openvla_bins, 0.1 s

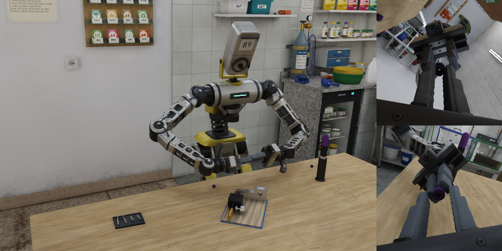R 269 156 1648, 90 -12 41, 38 -24 -90, 27. L 298 152 1661, -90 12 -41, 22 -69 -69, 12. Base. Camera 779, 1 -95 -30

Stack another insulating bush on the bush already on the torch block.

129 128 129 128 128 128 64 128 128 128 128 128 128 0 128 128 128
